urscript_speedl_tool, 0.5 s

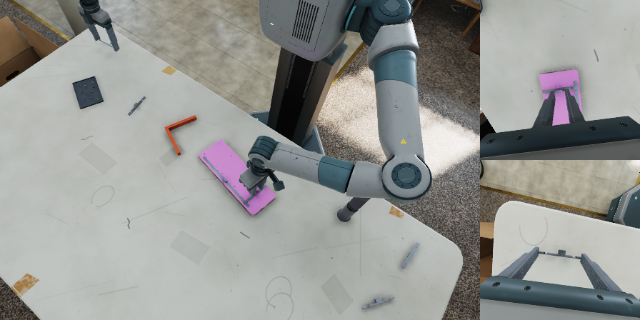R -563 1005 1118, 0 100 -1, 84 -1 -55, 107. L 84 993 418, -1 100 1, -75 0 -66, 26. Base. Camera 1056, 3 88 47, 100 -3 0

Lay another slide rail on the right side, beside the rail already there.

speedl(in_tool([-0.085, 0.175, -0.023, -0.17, -0.08, -1.19]), a=5) # right
rq_move(63) # right
speedl(in_tool([-0.110, 0.087, -0.131, -0.13, -0.97, -0.22]), a=5) # left
rq_move(196) # left
set_base([0.000, 0.000, 0.000])
